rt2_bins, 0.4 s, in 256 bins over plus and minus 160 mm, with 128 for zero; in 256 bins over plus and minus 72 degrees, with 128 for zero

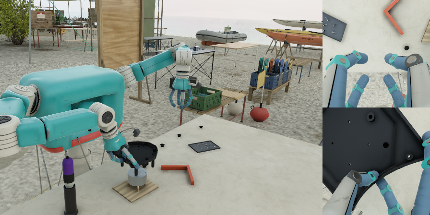R 393 -81 163, 5 41 -91, -12 -90 -42, 0, tips 0 -4 121, 85 0 117, 0 6 122, -85 0 116. L 390 290 287, 0 0 -100, 71 -71 0, 39, tips 0 26 123, 26 0 123, 0 -26 123, -26 0 123. Base. Camera 1049 -732 675, -57 76 -32, 79 61 5

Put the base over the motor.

0 127 130 88 128 128 128 255 128 128 128 128 128 128 128 128 128 128 128 128 128 128 128 128 128 128 175 128 128 128 128 128 128 128 128 128 128 128 128 128 128 128
